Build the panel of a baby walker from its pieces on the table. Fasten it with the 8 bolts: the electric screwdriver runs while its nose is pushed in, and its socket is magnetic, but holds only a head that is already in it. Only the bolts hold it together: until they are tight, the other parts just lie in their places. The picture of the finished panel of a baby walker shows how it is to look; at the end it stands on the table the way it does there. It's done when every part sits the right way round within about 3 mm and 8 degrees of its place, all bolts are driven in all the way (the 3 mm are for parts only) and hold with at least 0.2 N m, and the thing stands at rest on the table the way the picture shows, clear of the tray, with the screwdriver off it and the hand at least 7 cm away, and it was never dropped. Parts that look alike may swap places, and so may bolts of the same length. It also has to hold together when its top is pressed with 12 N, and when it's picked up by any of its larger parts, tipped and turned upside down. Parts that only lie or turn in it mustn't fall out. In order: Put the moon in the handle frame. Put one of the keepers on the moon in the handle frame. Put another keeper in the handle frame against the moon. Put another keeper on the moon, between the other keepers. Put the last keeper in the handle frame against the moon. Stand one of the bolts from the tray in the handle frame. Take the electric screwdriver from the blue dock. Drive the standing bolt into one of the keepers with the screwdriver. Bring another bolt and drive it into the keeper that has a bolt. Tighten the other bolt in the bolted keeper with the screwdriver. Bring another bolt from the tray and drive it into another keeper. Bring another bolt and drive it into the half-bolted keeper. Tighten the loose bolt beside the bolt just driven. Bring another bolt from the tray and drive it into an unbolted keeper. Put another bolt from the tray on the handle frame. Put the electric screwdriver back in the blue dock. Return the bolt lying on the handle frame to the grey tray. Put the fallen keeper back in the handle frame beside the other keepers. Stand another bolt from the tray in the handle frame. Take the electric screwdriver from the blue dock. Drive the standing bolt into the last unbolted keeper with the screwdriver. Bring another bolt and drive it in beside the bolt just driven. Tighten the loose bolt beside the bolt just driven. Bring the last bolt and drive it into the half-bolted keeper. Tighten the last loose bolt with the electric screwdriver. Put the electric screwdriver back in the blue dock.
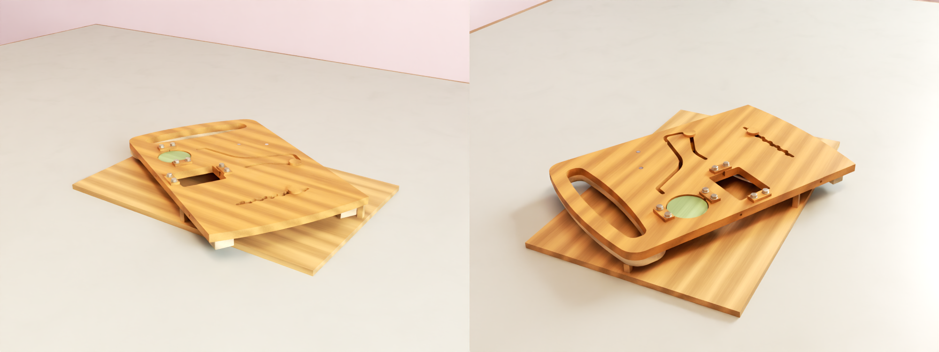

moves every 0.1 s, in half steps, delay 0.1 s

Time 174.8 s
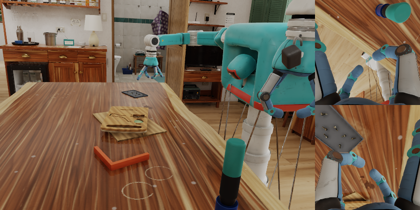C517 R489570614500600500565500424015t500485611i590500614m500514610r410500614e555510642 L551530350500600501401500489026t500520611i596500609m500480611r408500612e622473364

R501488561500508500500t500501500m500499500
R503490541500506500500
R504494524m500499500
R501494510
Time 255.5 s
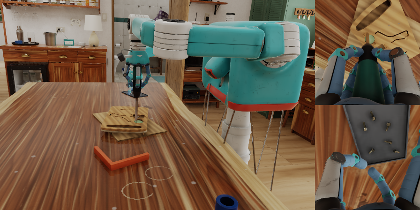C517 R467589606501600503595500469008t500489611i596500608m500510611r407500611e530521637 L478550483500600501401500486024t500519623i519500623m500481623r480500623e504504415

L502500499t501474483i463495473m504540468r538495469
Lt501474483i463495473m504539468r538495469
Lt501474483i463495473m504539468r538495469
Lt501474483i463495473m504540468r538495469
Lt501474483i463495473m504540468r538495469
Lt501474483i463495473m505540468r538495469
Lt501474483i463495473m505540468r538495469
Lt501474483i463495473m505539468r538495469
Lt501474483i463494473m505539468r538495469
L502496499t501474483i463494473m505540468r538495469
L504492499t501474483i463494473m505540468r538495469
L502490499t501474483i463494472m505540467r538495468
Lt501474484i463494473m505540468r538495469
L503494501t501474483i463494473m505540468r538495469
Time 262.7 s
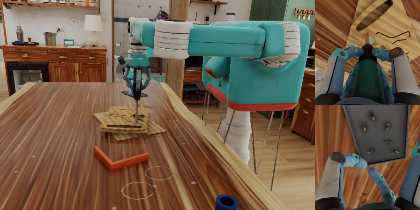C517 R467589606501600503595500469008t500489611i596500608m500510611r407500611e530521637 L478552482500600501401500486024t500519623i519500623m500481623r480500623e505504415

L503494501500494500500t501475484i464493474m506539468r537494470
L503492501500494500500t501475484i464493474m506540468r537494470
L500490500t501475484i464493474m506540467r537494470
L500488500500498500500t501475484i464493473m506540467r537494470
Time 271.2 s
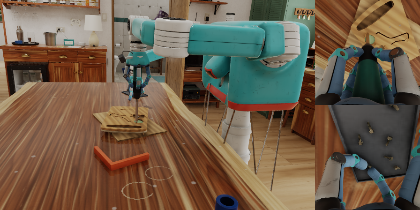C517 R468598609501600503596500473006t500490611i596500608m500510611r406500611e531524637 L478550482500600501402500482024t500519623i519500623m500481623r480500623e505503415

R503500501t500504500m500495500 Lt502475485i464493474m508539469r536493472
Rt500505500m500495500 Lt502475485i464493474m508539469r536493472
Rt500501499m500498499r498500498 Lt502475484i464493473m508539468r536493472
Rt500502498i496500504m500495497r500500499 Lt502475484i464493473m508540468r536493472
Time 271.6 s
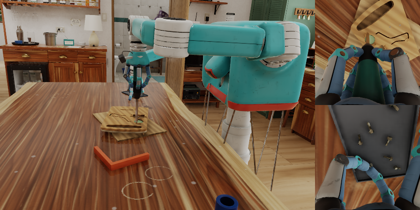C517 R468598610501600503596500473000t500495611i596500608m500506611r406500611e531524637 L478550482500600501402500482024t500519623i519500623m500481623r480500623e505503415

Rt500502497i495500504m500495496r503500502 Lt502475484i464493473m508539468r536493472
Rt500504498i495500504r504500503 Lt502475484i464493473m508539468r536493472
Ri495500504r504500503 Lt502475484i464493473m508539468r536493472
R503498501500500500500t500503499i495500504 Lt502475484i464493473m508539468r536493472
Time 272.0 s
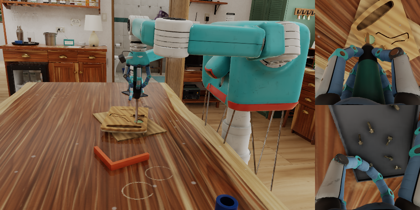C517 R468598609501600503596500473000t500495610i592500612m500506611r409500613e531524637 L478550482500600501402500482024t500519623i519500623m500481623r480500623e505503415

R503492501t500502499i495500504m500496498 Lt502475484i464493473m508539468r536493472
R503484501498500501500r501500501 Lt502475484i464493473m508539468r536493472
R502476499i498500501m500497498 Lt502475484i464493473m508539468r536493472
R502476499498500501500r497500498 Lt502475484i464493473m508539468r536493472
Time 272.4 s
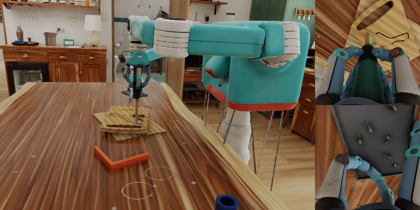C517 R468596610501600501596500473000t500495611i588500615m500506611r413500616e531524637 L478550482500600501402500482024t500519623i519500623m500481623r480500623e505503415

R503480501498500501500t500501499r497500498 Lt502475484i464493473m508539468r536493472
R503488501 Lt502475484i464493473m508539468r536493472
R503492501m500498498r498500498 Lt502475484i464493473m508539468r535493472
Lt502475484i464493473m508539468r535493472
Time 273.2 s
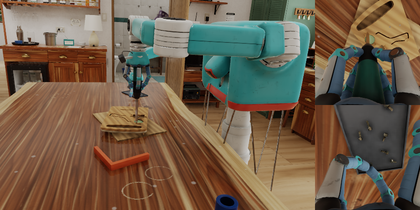C517 R468593610501600501596500473000t500495611i588500614m500506611r412500615e532521638 L478550482500600501402500482024t500519623i518500623m500481623r480500623e505503415

Lt502475484i464493473m508539468r535492472
Lt502475485i463493473m508539469r535492473
Lt502475485i463493473m508539469r535492473
Lt502475484i463493473m508539468r535492473
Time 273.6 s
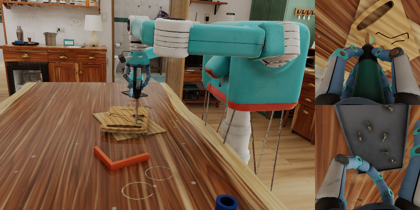C517 R468593610500600501596500473000t500495611i589500614m500506611r412500615e532521638 L478550482500600501402500482024t500519623i518500623m500481623r480500623e505503415

Lt502475484i464493473m508539468r535492473
Ri501500500 Lt502475484i464493473m508539468r535492473
Lt502475485i463493473m508539469r535492473
Lt502475484i463493473m508539469r535492473
Lt502475484i463493473m508539468r535492473
Ri501500499 Lt502475484i464493473m508539468r535492473
R501494497 L502492499t502475484i464493473m508539468r535492473
R501488489500498500500 L502478493500504500500t502475484i463493473m508539469r535492473
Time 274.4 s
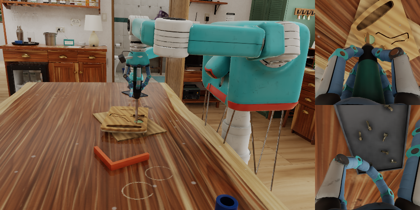C517 R468593610501600501596500473000t500495611i590500613m500506611r412500615e532521638 L478550482500600501402500482024t500519623i518500623m500481623r480500623e505503415

R501478477498496501500i499500501 L499464479500508500500t502475484i463493473m508539469r535492473
R500468462498494501500 L496466444t502475484i463493473m508539468r535492473
R499460452500492500500i499500501 L496478413t502475484i464493473m508539468r535492473
R500460443500492500500i501500499 L496486400500502500500t502475484i464493473m508539468r535492473
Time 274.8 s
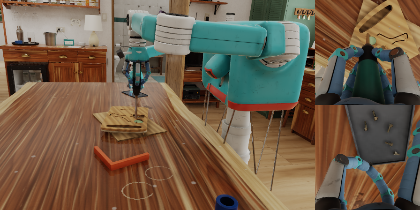C517 R468588603500600500597500476000t500495611i591500613m500506611r412500615e529521637 L477545474500600501401500485024t500519623i518500623m500481623r480500623e507500405

R501466441500490500500i502500498 L498488404t502475484i463493473m508539469r535492473
R503472440500488500500 L499488414t502475484i463493472m508539468r535492473
R504478436500488500500 L496488425t502475484i463493473m508539468r535492473
R503484432500488500500 L496488444t502475484i464493473m508539468r535492473
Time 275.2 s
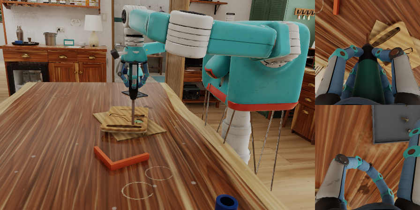C517 R468582592500600500599500483000t500495611i589500614m500506611r412500615e526521635 L477544456500600501401500486024t500519623i518500623m500481623r480500623e513500393

R501490432500488500500 L499490466t502475484i464493473m508539468r535492473
R500494435500486500500 L501492485t502475484i463493473m508539468r535492473
R500496435500486500500 Lt502475484i463493472m508539468r535492473
R501496434500486500500 Lt502475484i463493473m508539468r535492473
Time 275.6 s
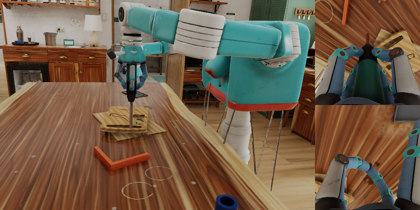C517 R467581577500600500600500493000t500495611i589500615m500506611r412500615e518524628 L476543447500600501401500486024t500519623i518500623m500481623r480500623e516499387

R503496434500486500500 Lt502475484i464493473m508539468r535492473
R503496434498486501500 Lt502475484i464493473m508539468r535492473
R501494434498486501500 Lt502475484i463493473m508539468r535492473
R502494436500486500500 Lt502475484i463493472m508539468r535492473
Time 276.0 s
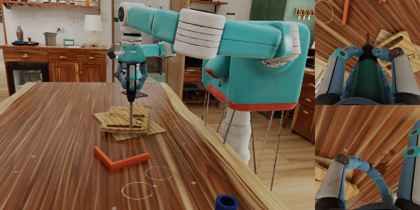C517 R467580561500600500600500505000t500495611i589500615m500506611r412500615e509528618 L476543447500600501401500486024t500519623i518500623m500481623r480500623e516499387

R501494434501486502500 Lt502475484i463493472m509539468r535492473
R501494432501486502500 Lt502475484i464493473m509539468r535492473
R501496432500486500500 L503496501t502475484i464493473m509539468r535492473
R501494434500486500500 Lt502475484i463493473m509539468r535492473
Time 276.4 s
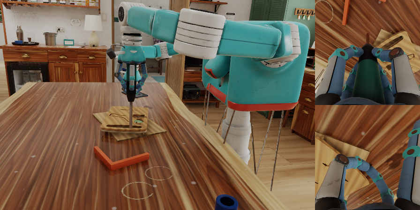C517 R467580548500600501599500515000t500495611i589500615m500506611r412500615e504530610 L476543447500600501401500486024t500519623i518500623m500481623r480500623e516499387

R501494434500486500500 Lt502475484i463493472m509539468r535492473
R501496434498486501500 Lt502475484i463493472m509539468r535492473
R503498434498486501500 Lt502475484i464493473m509539468r535492473
R503498434500486500500 Lt502475484i464493473m509539468r535492473
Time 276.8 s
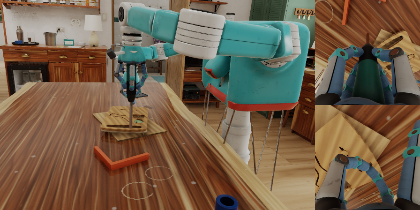C517 R467580531500600500596500526000t500495611i589500615m500506611r412500615e497531595 L476543447500600501401500486024t500519623i518500623m500481623r480500623e516499388

R503500434500486500500 Lt502475485i463493473m509539469r535492474
R503502432501486502500 Lt502475484i463493472m509539468r535492473
R503502432499486503500 Lt502475484i463493473m509540468r535492474
R501504434498488501500 Lt502475484i464493473m509539468r535492473
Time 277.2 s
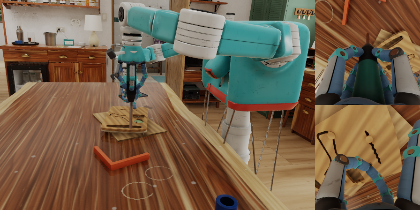C517 R467580518500600501594500535000t500495611i589500615m500506611r412500615e494531585 L476543447500600501401500486024t500519623i518500623m500481623r480500623e516499388

R501506434500488500500 Lt502475484i464493473m509539468r535492473
R501510439500490500500 Lt502475485i463493473m509539469r535492474
R501512445500492500500 Lt502475485i463493473m509539469r535492474
R501512453 Lt502475484i463493472m509539468r535492473
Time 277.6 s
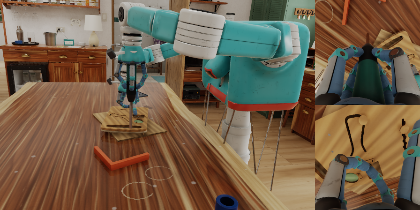C517 R467582504500600500590500544000t500495611i589500615m500506611r412500615e492531571 L476543447500600501401500486024t500519623i518500623m500481623r480500623e516499388

R501508460499496503500 Lt502475484i463493473m509539468r535492474
R505508469499496503500 Lt502475484i464493473m509539468r535492473
R504508475 Lt502475484i464493473m509539469r535492474
R503504484500498500500 Lt502475485i463493473m509539469r535492474
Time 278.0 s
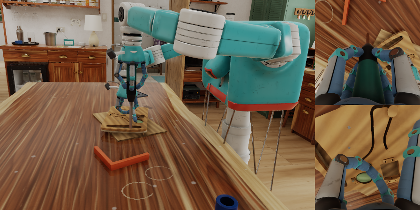C517 R468586494500600500588500547000t500495611i589500615m500506611r412500615e493532561 L476543447500600501401500486024t500519623i518500623m500481623r480500623e516499388

R501500491 Lt502475484i463493472m509539468r535492473
Lt502475484i463493472m509539468r535492473
Lt502475484i464493473m509539468r535492473
Lt502475484i464493473m509539468r535492473
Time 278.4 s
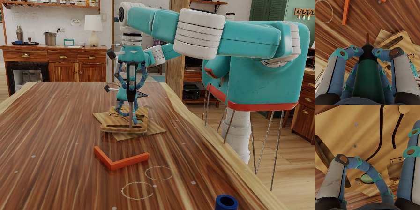C517 R468586492500600500588500548000t500495611i589500615m500506611r412500615e493532560 L476543447500600501401500486024t500519623i518500623m500481623r480500623e516499388

Rr496500497 Lt502475485i463493473m509539469r535492474
Lt502475485i463493473m509539469r535492474
Lt502475484i463493472m509539468r535492473
Lt502475484i463493473m509539468r535492474
R502498499 Lt502475484i464493473m509539468r535492474
Lt502475484i464493473m509539469r535492474
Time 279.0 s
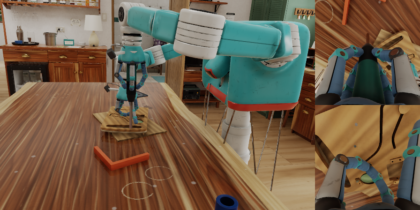C517 R467586492500600500588500548000t500495611i589500615m500506611r408500612e493532560 L476543447500600501401500486024t500519623i518500623m500481623r480500623e516499388

Lt502475485i463493473m509539469r535492474
Lt502475484i463493472m509539468r535492473
Lt502475484i463493472m509539468r535492473
Lt502475484i464493473m509539468r535492474
Lt502475484i464493473m509539469r535492474
Lt502475485i463493473m509539469r535492474
Lt502475484i463493472m509539468r535492473
R502502499 Lt502475484i463493472m509539468r535492473
R499508498i504500497m500499499r499500499 Lt502475484i464493473m509539468r535492474
R499510498 Lt502475484i464493473m509539469r535492474
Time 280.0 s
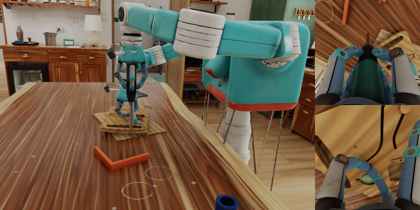C517 R467587492500600500588500548000t500495611i589500614m500506611r408500612e493532559 L476543447500600501401500486024t500519623i518500623m500481623r480500623e516499388

R500508500 Lt502475485i463493473m509539469r535492474
R503504501i503500498r498500498 Lt502475484i463493472m509539468r535492473
R503504501 Lt502475484i463493472m509539468r535492473
Lt502475484i464493473m509539468r535492474
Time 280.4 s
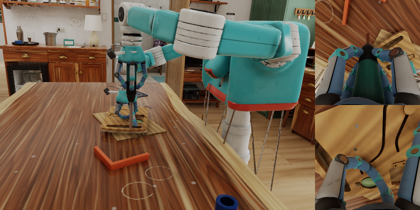C517 R467589492500600500588500548000t500495611i593500612m500506611r409500613e494533559 L476543447500600501401500486024t500519623i518500623m500481623r480500623e516499388

Lt502475484i464493473m509539469r535492474
Lt502475485i463493473m509539469r535492474
Ri502500498r496500497 Lt502475484i463493472m509539468r535492473
Lt502475484i463493472m509539468r535492473
Lt502475484i464493473m509539468r535492474
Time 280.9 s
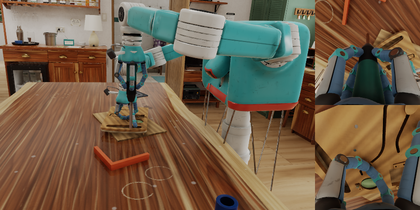C517 R467590492500600500588500548000t500495611i592500612m500506611r408500613e494533559 L476543447500600501401500486024t500519623i518500623m500481623r480500623e516499388

Lt502475484i464493473m509539469r535492474
Lt502475484i463493473m509539469r535492474
Lt502475484i463493472m509539468r535492473
Lt502475484i463493472m509539468r535492473
Lt502475485i464493473m509539469r535492474
R502496499 Lt502475484i464493473m509539469r535492474
Lt502475485i463493473m509539469r535492474
Lt502475484i463493472m509539468r535492474
R503496501 Lt502475484i463493472m509539468r535492474
Lt502475484i463493473m509539468r535492474
Lt502475484i464493473m509539469r535492474
Lt502475484i463493473m509539469r535492474
Lt502475484i463493472m509539468r535492474
Lt502475484i463493472m509539468r535492474
Lt502475485i463493473m509539469r535492474
Lt502475484i464493473m509539469r535492474
Lt502475484i463493473m509539468r535492474
Rt500501500i502500499 Lt502475484i463493472m509539468r535492474
Rt500501500i501500500m500499500 Lt502475484i463493472m509539468r535492474
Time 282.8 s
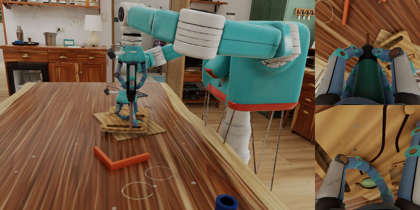C517 R467589492500600500588500548000t500495611i591500613m500506611r406500611e494533559 L476543447500600501401500486024t500519623i518500623m500481623r480500623e516499388

Rt500498500m500501500 Lt502475484i463493473m509539469r535492474
Rt500497500m500503500 Lt502475484i464493473m509539469r535492474
Lt502475485i463493473m509539469r535492474
Rt500498500i503500498m500502500r499500499 Lt500474483i466500472m500536471r538500471
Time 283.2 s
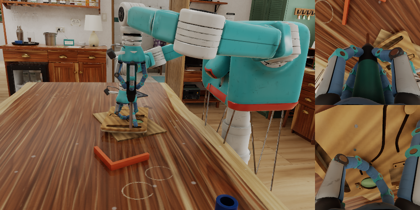C517 R467589492500600500588500548001t500493611i591500613m500507611r406500611e494533559 L476543447500600501401500486020t500517622i517500622m500483622r482500622e516499388

Ri504500496r498500498
Lt500474482r538500470
Ri504500497
Rr497500497
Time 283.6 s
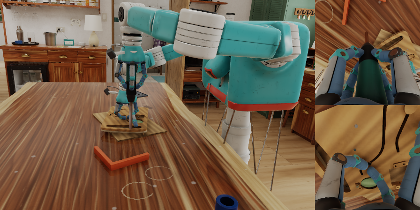C517 R467589492500600500588500548003t500492611i593500611m500508611r406500611e494533559 L476543447500600501401500486020t500517622i517500622m500483622r482500623e516499388

hold
Lt500474483
Rr498500498
hold
Lr538500469
hold
Rr498500498
hold
hold
Rr498500498
hold
Rr498500498
Rr496500496
hold
hold
hold
hold
Lr538500468
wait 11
Li466499472
Li466499472
Li466499472
hold
Lr538499467
R502494499t500498500m500502500 Lr538499467
R502480506500498500500 L500494519r538499467
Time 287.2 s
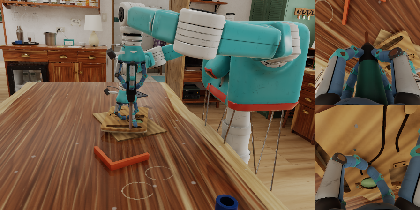C517 R467589492500600500588500548003t500491611i596500609m500508611r408500612e494533559 L476543447500600501401500486020t500517622i517500622m500483622r482500623e516499388

R503464516500496500500 L497494541r538499467
R505460547500492500500 L492494564r538499467
R508464575500486500500 L488494580r538499467
R509474592500480500500 L490494590i466499473r538499467
